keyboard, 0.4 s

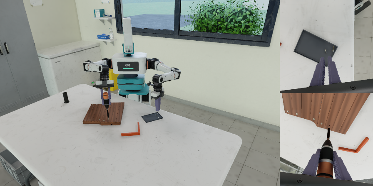R -274 689 1271, 6 84 -54, 99 1 12, 36. L 106 806 1357, 0 100 0, 55 0 84, 10. Base. Camera 875, -2 44 90, 100 4 0

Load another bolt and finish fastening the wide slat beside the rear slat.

R> d1 f7 x36 L> a5 f35 w3 z10
